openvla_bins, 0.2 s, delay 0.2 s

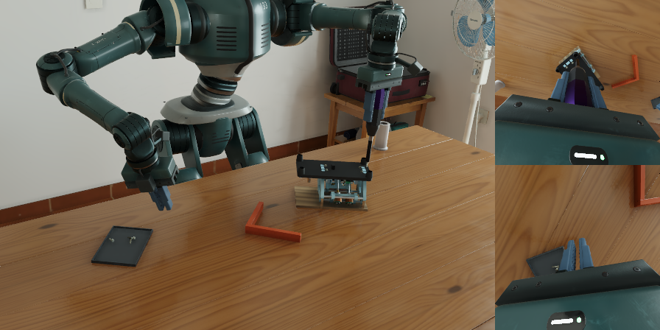R -190 89 1294, 24 76 61, 96 -8 -27, 8. L 307 -121 1374, -5 91 41, -80 21 -56, 32. Base. Camera 688, 4 -91 -40

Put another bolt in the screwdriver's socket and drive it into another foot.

108 141 115 110 106 138 21 128 128 128 128 128 128 0 128 128 128
